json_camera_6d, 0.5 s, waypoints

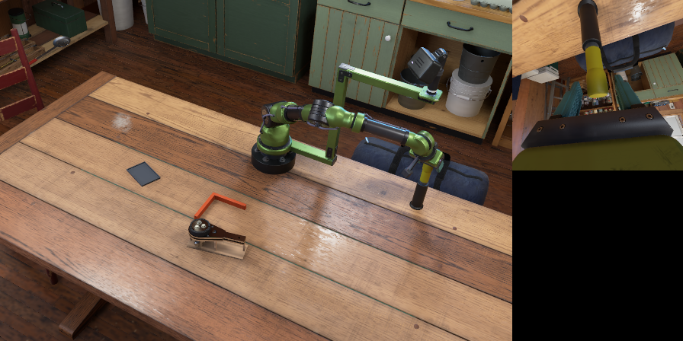R 578 -25 1836, 39 26 88, -77 -43 47, 60. Camera 1348, 3 -76 -65
{"arm": {"position": [0.578, -0.025, 1.836], "rotation": [-0.505, 0.862, -0.037, -0.772, -0.432, 0.467], "gripper": 0.060}}

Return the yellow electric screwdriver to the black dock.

{"arm": {"position": [0.578, -0.044, 1.818], "rotation": [-0.504, 0.863, -0.038, -0.773, -0.431, 0.467], "gripper": 0.060}}
